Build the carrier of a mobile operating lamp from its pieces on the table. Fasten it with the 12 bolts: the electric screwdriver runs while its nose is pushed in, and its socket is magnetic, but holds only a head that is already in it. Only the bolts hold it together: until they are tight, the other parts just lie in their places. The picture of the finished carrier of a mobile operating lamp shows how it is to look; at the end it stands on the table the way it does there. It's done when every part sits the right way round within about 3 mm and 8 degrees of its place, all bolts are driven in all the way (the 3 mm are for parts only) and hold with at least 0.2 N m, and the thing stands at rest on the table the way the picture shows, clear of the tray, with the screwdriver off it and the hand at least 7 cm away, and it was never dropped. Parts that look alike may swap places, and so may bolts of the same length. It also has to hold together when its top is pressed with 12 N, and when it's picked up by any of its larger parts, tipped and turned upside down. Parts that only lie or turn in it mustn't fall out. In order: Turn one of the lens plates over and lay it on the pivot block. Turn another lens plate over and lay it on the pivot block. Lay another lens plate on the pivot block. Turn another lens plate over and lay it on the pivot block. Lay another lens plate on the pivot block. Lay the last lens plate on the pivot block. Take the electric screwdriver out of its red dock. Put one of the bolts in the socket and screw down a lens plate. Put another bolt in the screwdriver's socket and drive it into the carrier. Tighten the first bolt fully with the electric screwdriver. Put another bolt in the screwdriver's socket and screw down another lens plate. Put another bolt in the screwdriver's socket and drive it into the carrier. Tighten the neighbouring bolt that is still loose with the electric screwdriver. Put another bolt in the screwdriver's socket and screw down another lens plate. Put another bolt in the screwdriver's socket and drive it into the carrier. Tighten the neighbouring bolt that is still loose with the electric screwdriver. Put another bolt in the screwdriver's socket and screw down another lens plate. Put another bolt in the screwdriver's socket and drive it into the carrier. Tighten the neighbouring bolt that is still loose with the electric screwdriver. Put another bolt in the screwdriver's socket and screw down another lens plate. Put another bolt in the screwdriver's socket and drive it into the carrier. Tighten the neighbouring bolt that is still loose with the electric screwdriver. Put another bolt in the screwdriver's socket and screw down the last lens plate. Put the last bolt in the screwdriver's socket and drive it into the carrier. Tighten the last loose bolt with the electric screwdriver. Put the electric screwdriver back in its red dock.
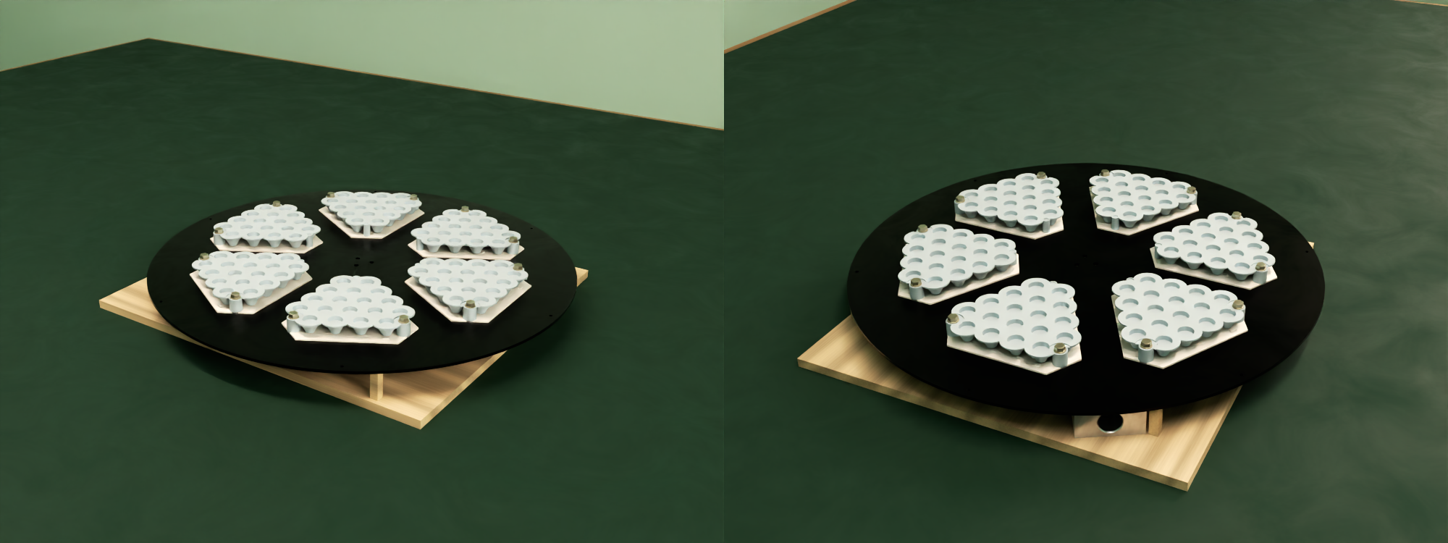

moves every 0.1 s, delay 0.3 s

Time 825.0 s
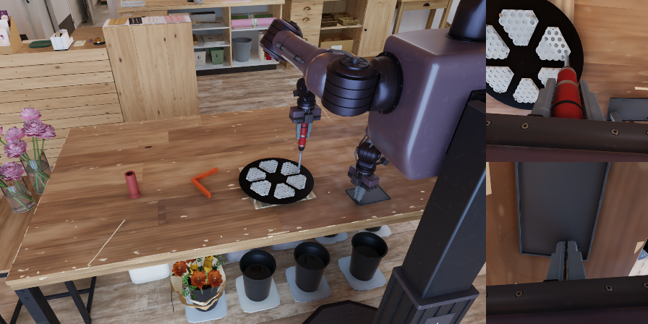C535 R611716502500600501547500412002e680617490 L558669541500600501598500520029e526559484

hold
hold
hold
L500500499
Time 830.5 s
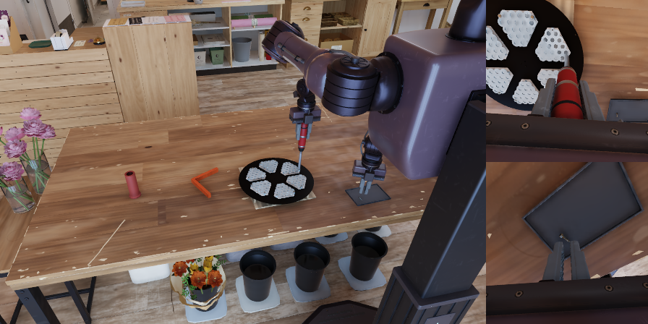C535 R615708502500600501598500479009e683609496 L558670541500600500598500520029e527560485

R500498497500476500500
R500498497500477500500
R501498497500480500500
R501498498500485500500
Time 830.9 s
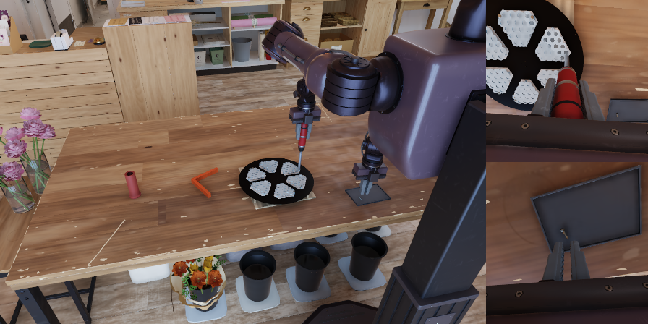C535 R615707501500600501599500515009e682605499 L558670541500600500598500520029e527560485

R500499499500491500500
hold
hold
hold
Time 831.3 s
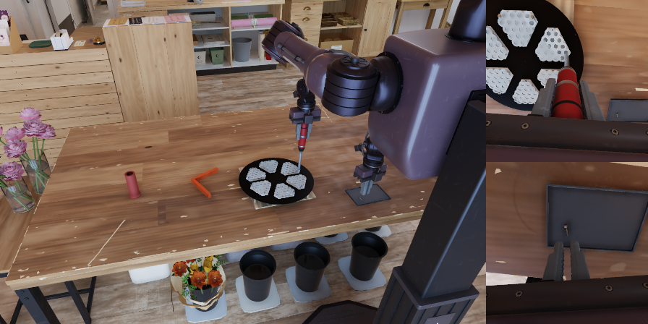C535 R615707500500600501589500545009e682603501 L558670541500600500598500520029e527560485

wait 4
L500501498500499500500
L500499498500496500500
L500498498500495500500
L499498499
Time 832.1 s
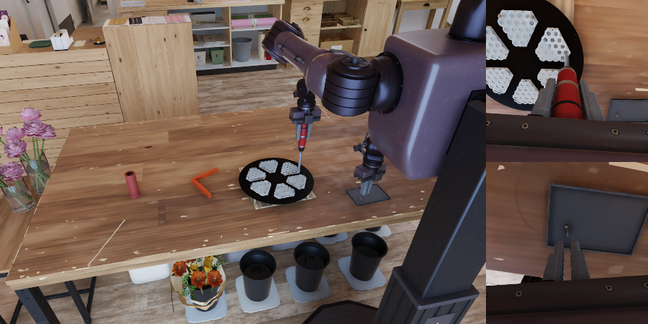C535 R615707500500600500588500547009e681603501 L558670541500600500598500520029e527560485

L499497499
L500496499
L500494499
L500492499
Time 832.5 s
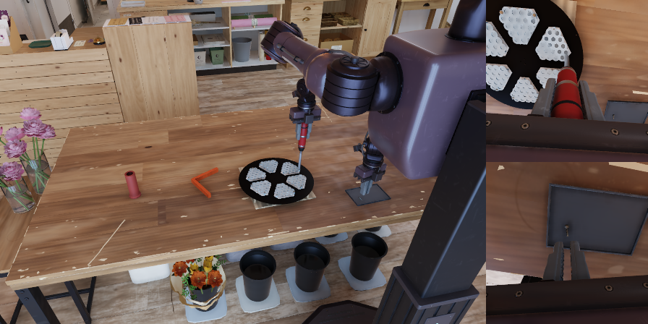C535 R615707500500600500588500547009e681603501 L558670541500600500597500525029e526560485

L500493498
L500497498
hold
hold
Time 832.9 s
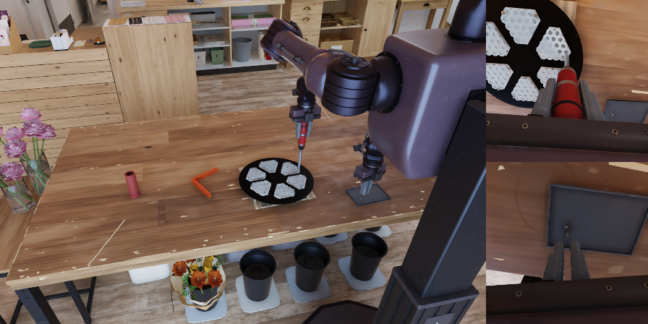C535 R615707500500600500588500547009e682603501 L558668541500600500597500525029e526559485

hold
hold
hold
hold
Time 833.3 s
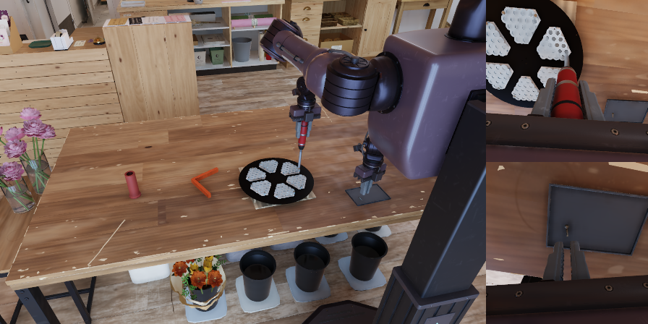C535 R615707500500600500588500547009e682603501 L558668541500600500597500525029e526559485

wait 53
L500497498
R500504500 L501490497
R500510502500499500500 L502481495
R500513502 L505473485
R499514502500499500500 L509468473500501500500
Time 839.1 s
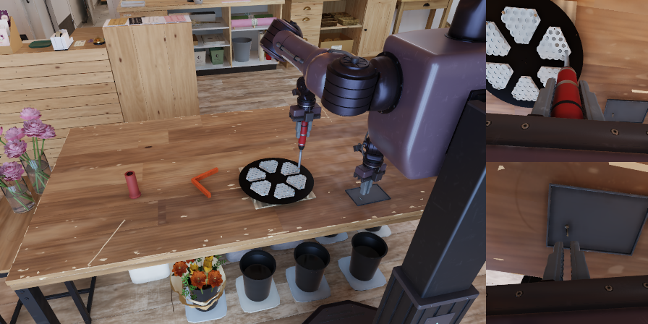C535 R615707500500600500588500547009e682603501 L558668541500600500597500525029e526559484

R499512499 L511466466500502500500
R500509498 L513466464499502500500
R501506498 L512467466499502500500
R501504499 L510470470500502500500e491482488
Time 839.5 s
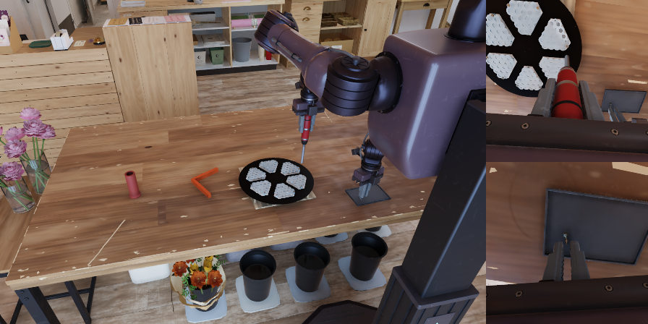C535 R615713502500600500588500548009e679605500 L560657535499600500597500524029e521552481

R501503499 L508476476
R500502499 L506483481499501500500
R500501499 L504490489
R500501499 L502496496
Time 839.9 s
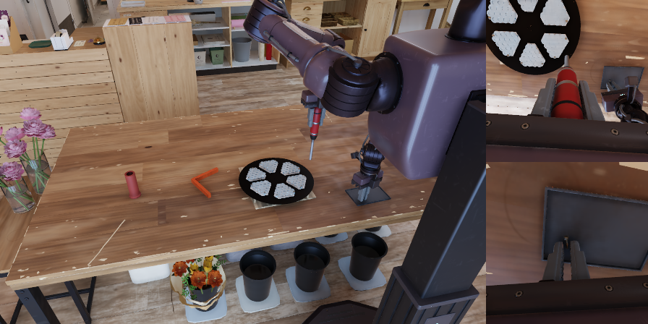C535 R615716501500600500588500548009e678606499 L565643521499600501598500521029e514543475

hold
R501500499500500500492
hold
hold
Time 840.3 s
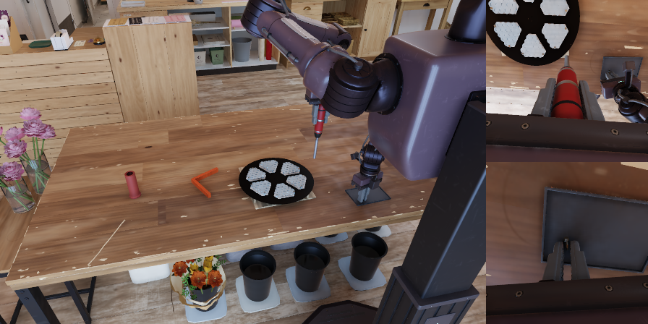C535 R615717501500600500588500548009e678607499 L566639516499600500598501520029e513541473

hold
hold
hold
hold
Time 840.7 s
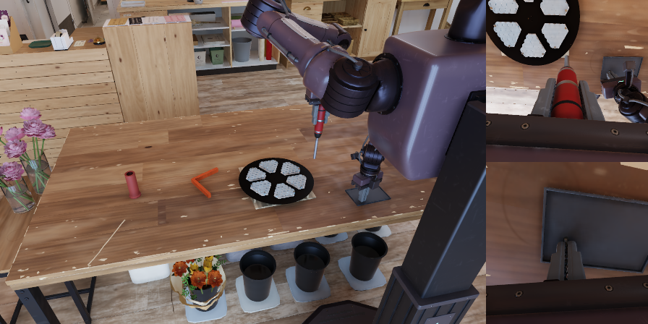C535 R615717501500600500588500548002e678607499 L566639516499600500598501520029e513541473

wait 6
R500500499
hold
hold
hold
hold
R500499499
R500491500500499501500
R499480501500498502500
R495476504499493508500
R489478506498486515500
R487483508499483520500
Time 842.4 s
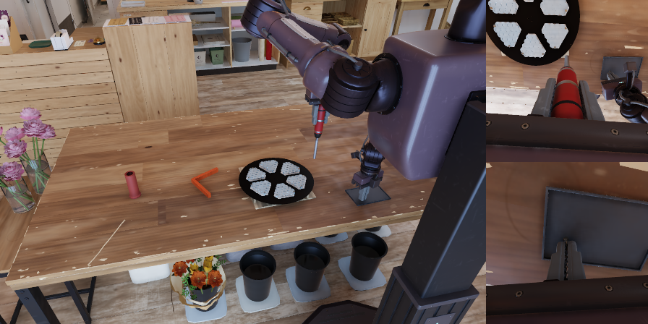C535 R614714501499600500587501549002e679606500 L566639516500600500598500520029e513541473

R487488509500481523500
R487490509501481525500
R487490510503482525500
R486489510505482525500
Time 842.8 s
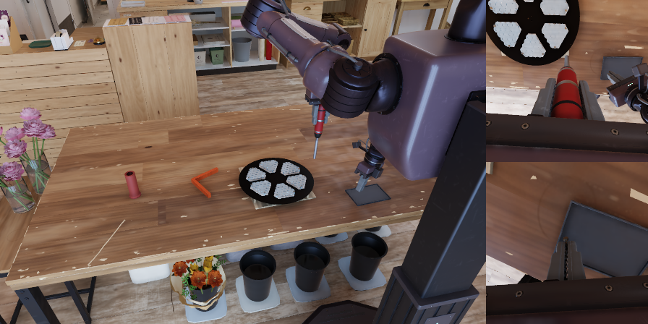C535 R610706504480598496575517564002e689600500 L566639516500600500598500520029e513541473

R486488509506483525500
R487488509508484525500
R488487509509486525500
R488486509510487525500
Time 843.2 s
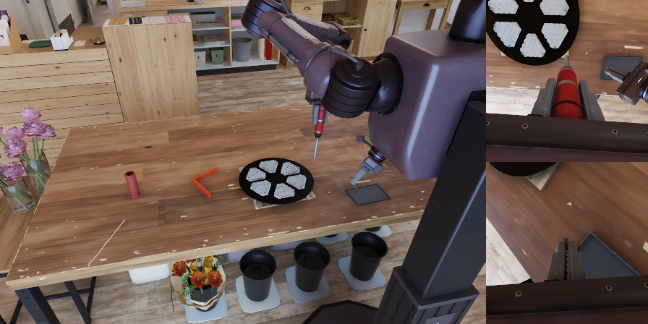C535 R603701509444582488538538584002e699598497 L567639516499600500598501520029e513541473

R488487509511488526500
R487486510512490526500
R487486510513491526500
R489487509513493525500
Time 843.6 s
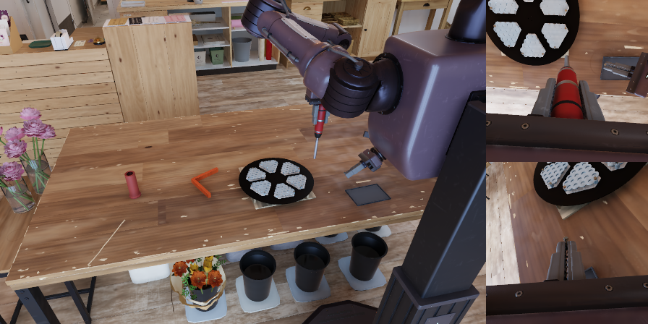C535 R598695514420557483504533594002e701600494 L567639516499600500598501520029e513541473

R490488508512495522500
R493490506510497517500
R495493503507499513500
R498496501503500507500
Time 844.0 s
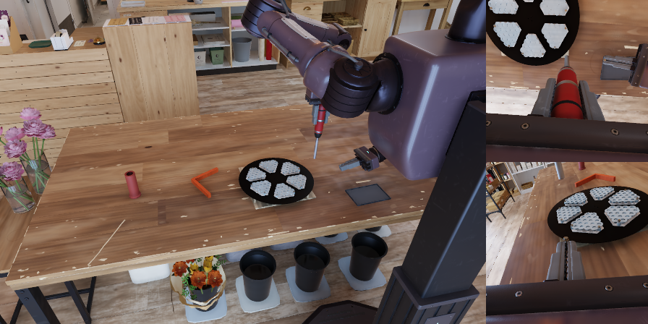C535 R593690518407530480484514598002e695608492 L567639516499600500598501520029e513541473

R499498499501500502500
hold
hold
hold
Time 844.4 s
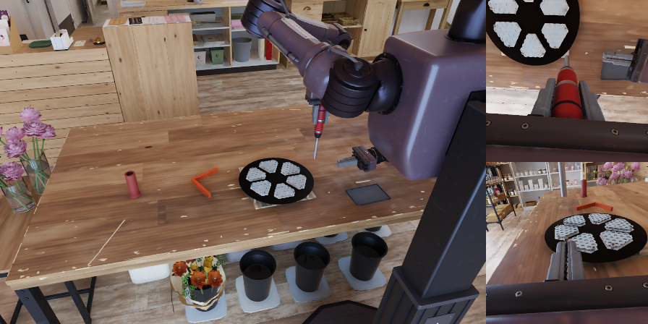C535 R591687520403513480480500598002e690613490 L567639516499600500598501520029e513541473

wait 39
L504498499
L513498501
L524498504
L534498507
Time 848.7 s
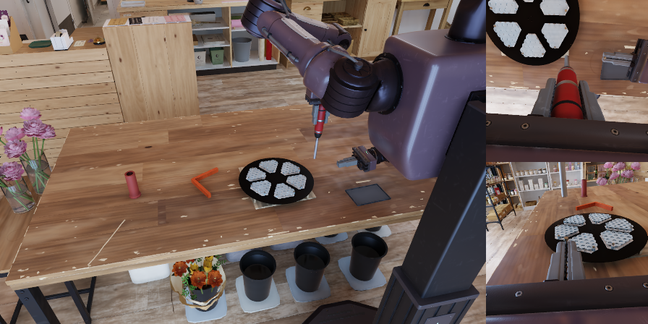C535 R591687520403513480480500598002e690613490 L567639516499600500598501520029e513541473

L539498507
L539498506
L533499504e529501513
L522503502
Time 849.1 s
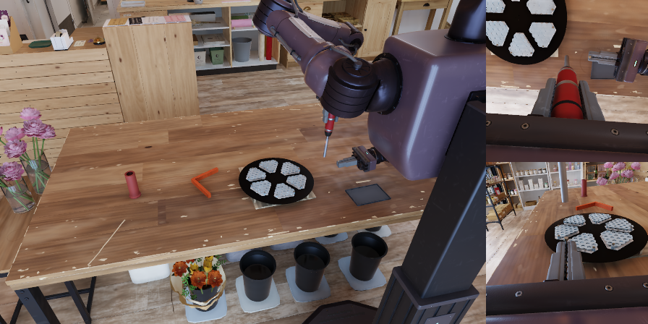C535 R591687520403513480480500598002e690613490 L578639519499600500598501520029e521542478

L510505501
L502503500
R499499499
hold
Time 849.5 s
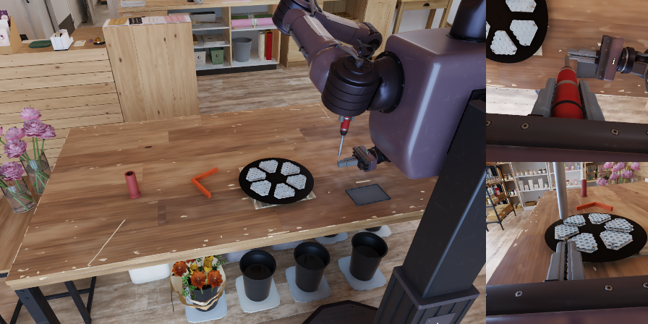C535 R591687520403513480480500598002e690613490 L592640521499600500598501520029e533542484

hold
hold
hold
hold
hold
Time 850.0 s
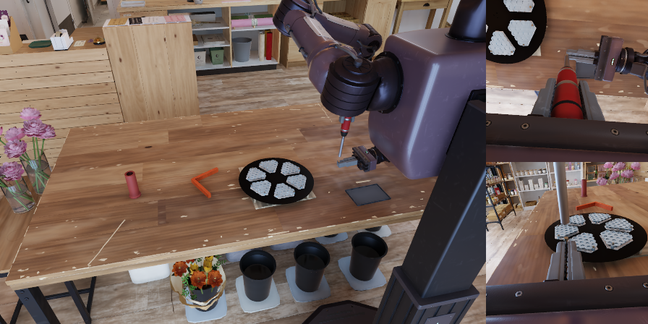C535 R591687520403513480480500598002e690613490 L592641521499600500598501520029e534543484

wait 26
L499503498
L500510498
L500511498
L500509498
L500505498
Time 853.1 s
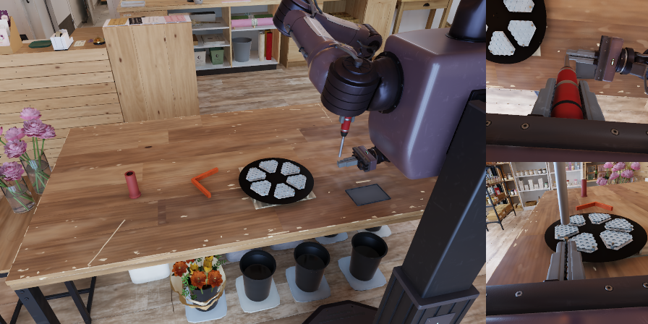C535 R591687520403513480480500598002e690613490 L592641521499600500598501520029e534544484

L500502498
L499501498
L499501498
L499504499
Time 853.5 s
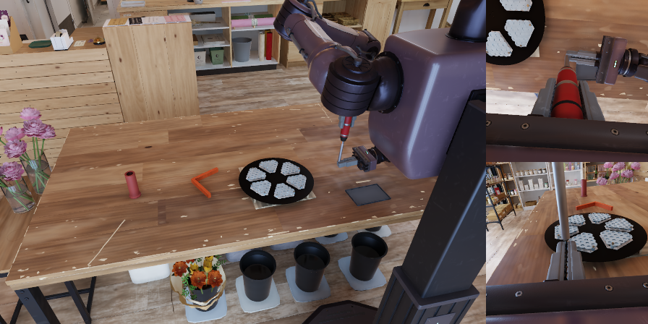C535 R591687520403513480480500598002e690613490 L592646521499600500598501520029e534546485

L500509499
L500509498
L500506498
L499502498
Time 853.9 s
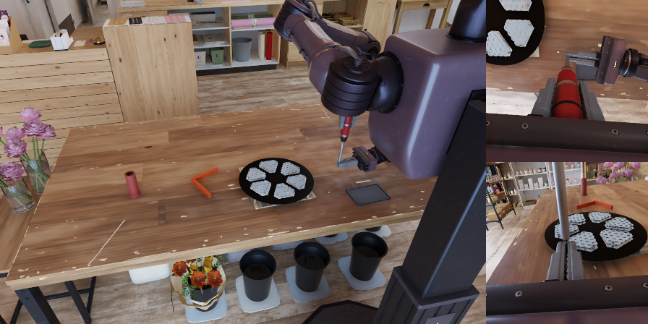C535 R591688520403514480480500598002e690613490 L592646521499600500598501520029e534547486

L499497498
L499497498
L500499498
hold
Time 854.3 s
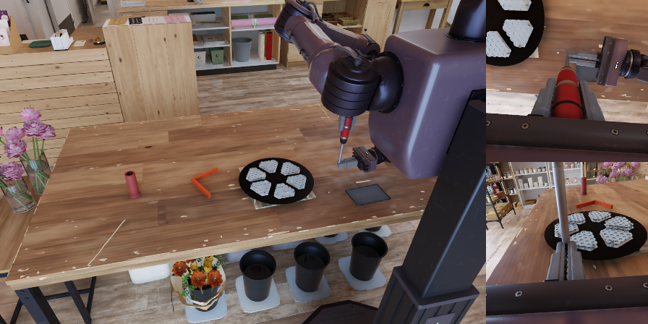C535 R591688520403514480480500598002e690613490 L592648521499600500598501520029e535548486

hold
hold
hold
hold
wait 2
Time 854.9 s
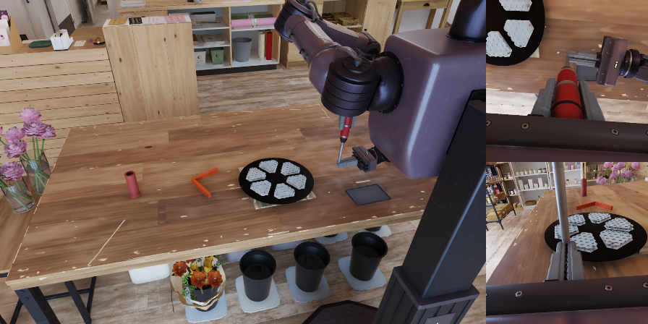C535 R591687520403513480480500598002e690613490 L592647521499600500598501520029e535547486

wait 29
R499498498500500500515
R499498498500500500508
hold
hold
R504501500 L495498498500500499500
R511503501500500500500 L485494498
R517505502500500500497 L473495502
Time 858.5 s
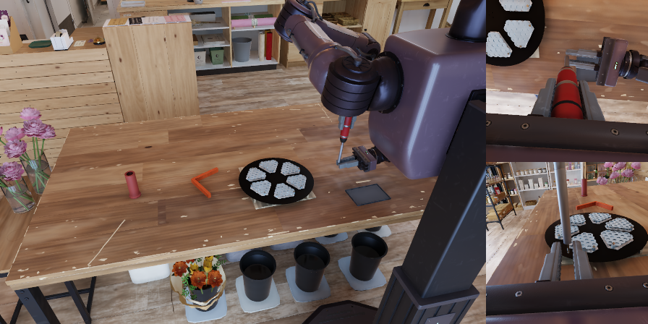C535 R591687520403513480480500598017e690613490 L592647521499600500598501520029e535547486

R516503501 L467499513
R511502502500500500504 L462505523e490500496
R505500501 L461508528
L462509528
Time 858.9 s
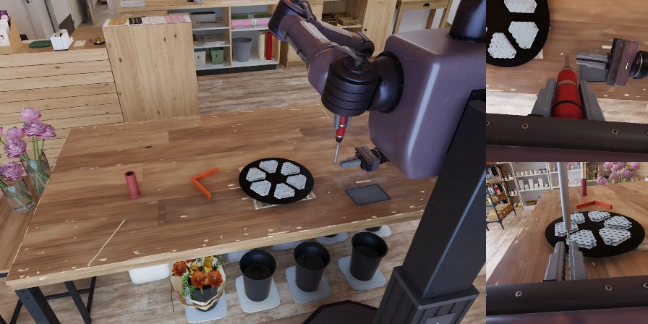C535 R595688521403513480480500598005e691613489 L586647521500600500598500520029e529547484

L463511528
L462513528
L462513530
L464512529
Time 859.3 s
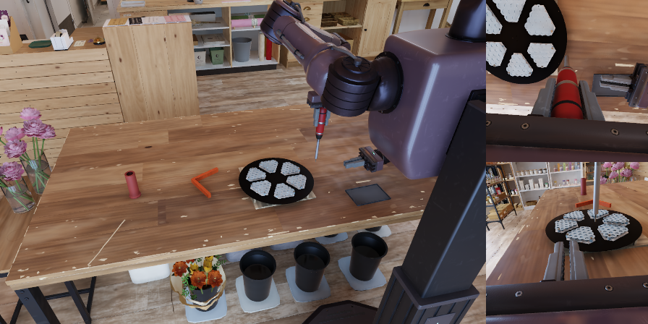C535 R599689522403513480480500598007e692613489 L572650532500600500598500520029e525548482

L467512527e512523508
L474513522
L486515511e512524506
L496512502
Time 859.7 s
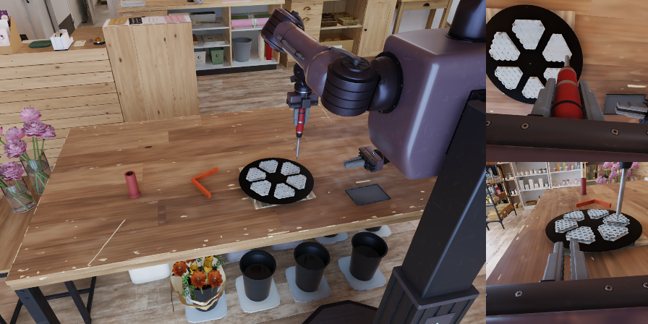C535 R599689522403513480480500598008e692613489 L555656545500600499598500520029e527554484

L500505498
hold
hold
hold
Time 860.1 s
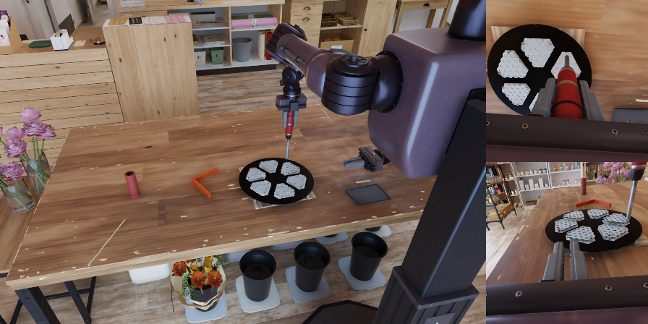C535 R598689522403513480480500598008e692613489 L545664554500600500598500520029e530563486

hold
hold
hold
hold
hold
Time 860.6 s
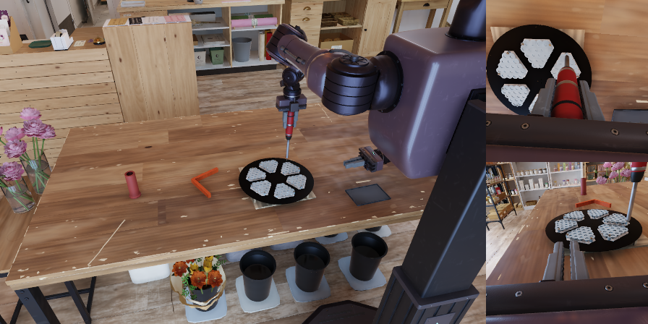C535 R599689522403513480480500598008e692613489 L546664554500600500598500520029e530563486

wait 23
L499500497
L499502497
L499504497
L500503497
L500502497
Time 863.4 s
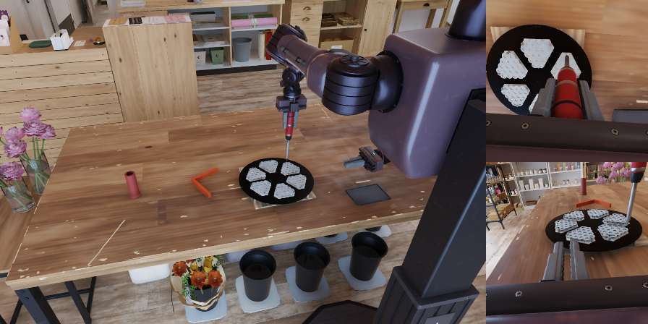C535 R599689522403513480480500598008e692613489 L546664554500600500598500520029e530563486

L500501498
L500500498
L500500499
L500500498
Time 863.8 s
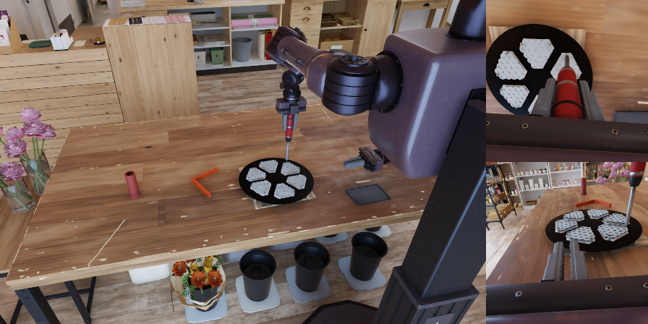C535 R599689522403513480480500598008e692613489 L545666553500600500598500520029e530564486

hold
hold
hold
hold
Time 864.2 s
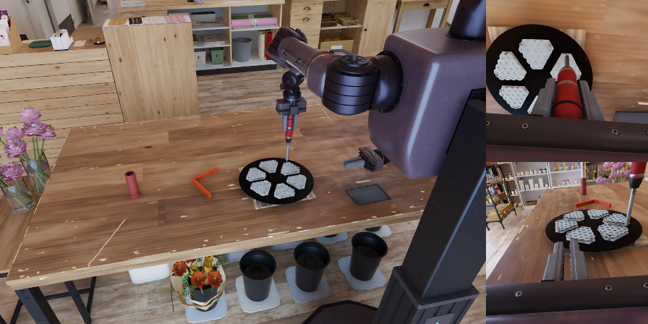C535 R599689522403513480480500598008e692613489 L546667554500600500598500520029e531565486

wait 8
L500500498
L499501498
L499502498
L499502498
L499502497
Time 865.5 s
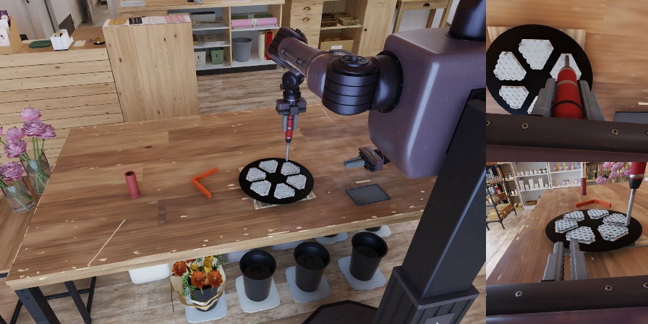C535 R599689522403513480480500598008e692613489 L546667554500600500598500520029e531565486

L499501497
hold
L500501497
hold
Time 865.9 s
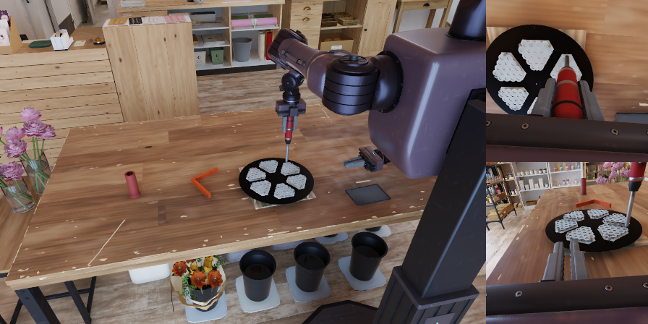C535 R599689522403513480480500598008e692613489 L545669554500600500598500520029e531566486

hold
L500501498
hold
hold
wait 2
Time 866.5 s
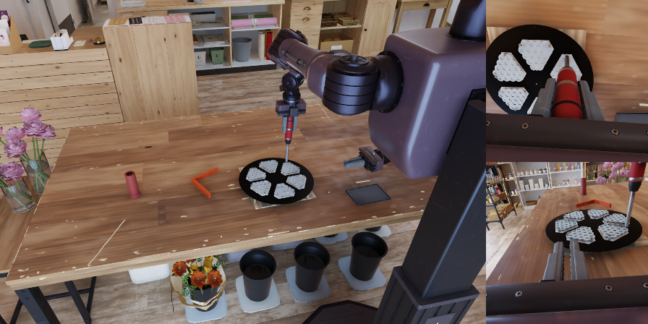C535 R599689522403513480480500598008e691613489 L545669554500600500598500520029e531566487

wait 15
L499501497
L499500496
L499500495
L499501495
L499500495
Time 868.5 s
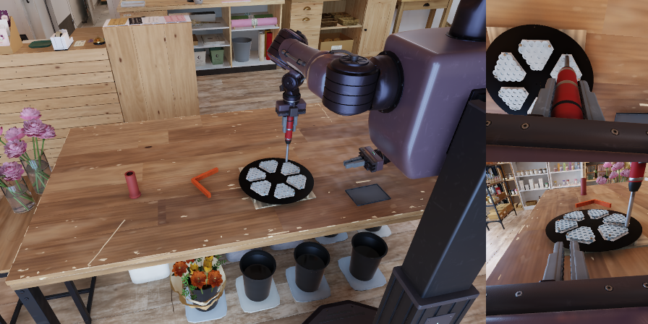C535 R599689522403513480480500598008e692613489 L545669554500600500598500520029e531566487

hold
L499500496
hold
L500501498
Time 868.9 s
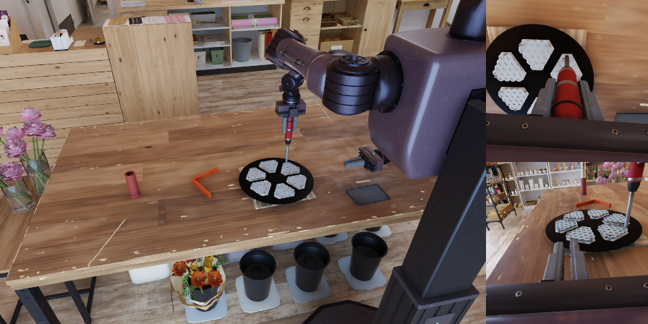C535 R599689522403513480480500598008e692613489 L545669553500600501598500520029e529566486

L500501500
hold
hold
hold
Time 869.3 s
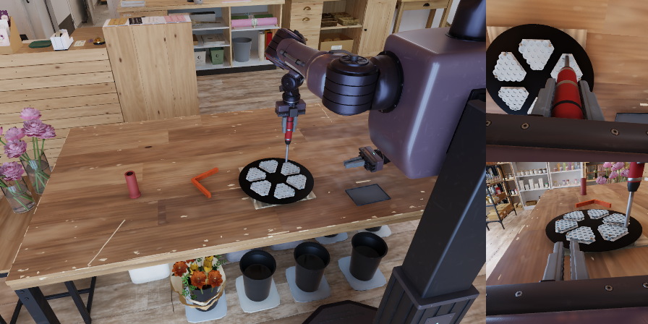C535 R599689522403513480480500598008e692613489 L545669553500600501598500520029e529566486

hold
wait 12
L500502498
L500503498
L500503498
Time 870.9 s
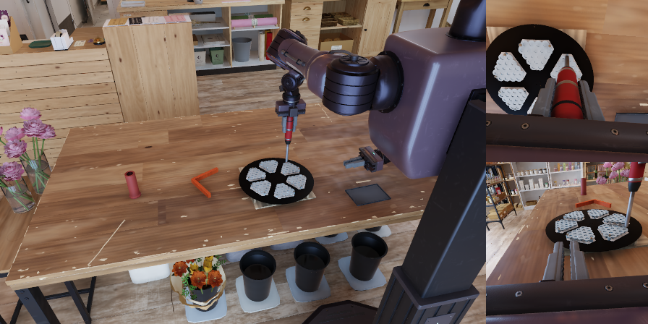C535 R599689522403513480480500598008e692613489 L545669553500600500598500520029e530566486

L499504498
hold
L500503498
L500503498
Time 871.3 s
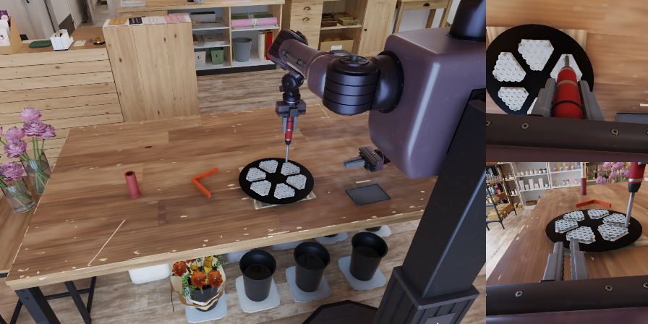C535 R599689522403513480480500598008e692613489 L545669553500600500598500520029e531566487

hold
hold
hold
L500504498
